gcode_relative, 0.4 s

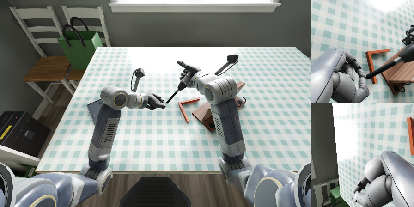R 569 -114 252, 77 63 2, 40 -46 -79, 0, tips 15 21 124, 21 27 114, 7 42 75, -10 38 74, -22 37 73. L 437 -48 143, -17 -87 -46, -86 -10 50, 0, tips 18 -39 106, 20 -51 108, 7 -44 67, -10 -42 59, -22 -41 54. Base. Head 0 53. Camera 108 0 597, 60 0 -80, 0 -100 0

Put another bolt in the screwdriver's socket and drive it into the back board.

T1 G91 G1 X-0.5 Y-0.1 Z-1.3
T2 M100 (thumb) 0.5 0.1 1.0
